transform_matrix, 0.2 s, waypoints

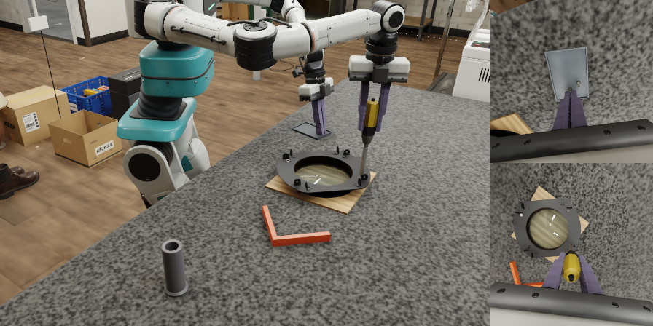R 582 -287 954, 0 0 -100, 100 -1 0, 29. L 497 48 777, 18 -15 -97, 62 79 0, 3. Base. Camera 377 -1290 1400, -9 87 -49, 99 10 0
right matrix: 0.005 1.000 -0.002 0.582 1.000 -0.005 -0.002 -0.287 -0.002 -0.002 -1.000 0.954; gripper: 0.029
left matrix: -0.763 0.619 0.184 0.497 0.602 0.785 -0.146 0.048 -0.235 0.000 -0.972 0.777; gripper: 0.003
base: 0.000 0.000 0.000

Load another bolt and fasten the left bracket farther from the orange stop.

right matrix: 0.006 1.000 -0.005 0.582 1.000 -0.006 0.005 -0.287 0.005 -0.005 -1.000 0.953; gripper: 0.019
left matrix: -0.768 0.613 0.184 0.497 0.594 0.790 -0.154 0.048 -0.239 -0.009 -0.971 0.778; gripper: 0.000
